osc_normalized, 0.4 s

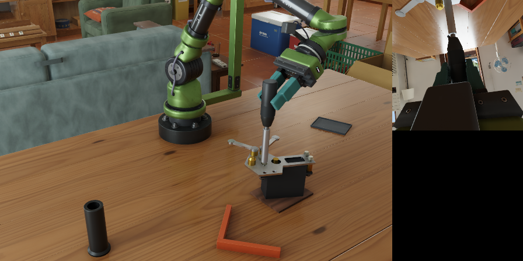R 411 -31 268, 1 -79 -61, 100 0 1, 33. Camera 1062 -653 647, -74 49 -46, 55 84 0

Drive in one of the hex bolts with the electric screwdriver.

[-0.001, -0.001, -0.008, 0.000, 0.000, 0.000, 0.51]
